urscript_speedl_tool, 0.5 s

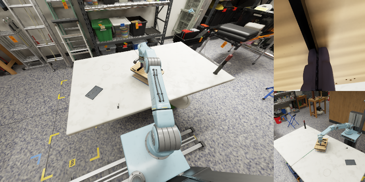R 52 595 812, -1 100 2, -77 -2 64, 1. Base. Camera 708, 0 78 62, 100 0 0

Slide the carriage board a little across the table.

speedl(in_tool([0.000, -0.013, -0.002, 0.00, 0.01, -0.01]), a=5)
rq_move(255)
set_base([0.000, 0.000, 0.000])
